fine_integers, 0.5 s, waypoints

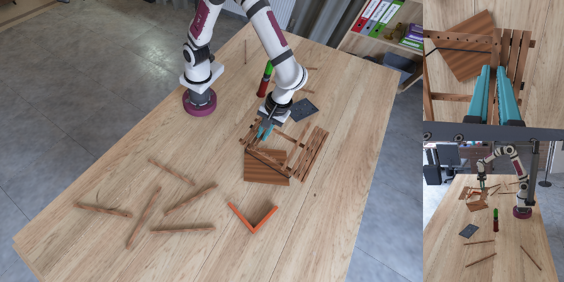R 363 -116 183, 0 -7 -100, -100 3 0, 10. Camera 410 -489 725, -28 41 -87, 82 57 0
36343,-11585,18348,21540,-22144,752,1015

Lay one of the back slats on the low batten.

36341,-11571,18337,21535,-22147,752,2513
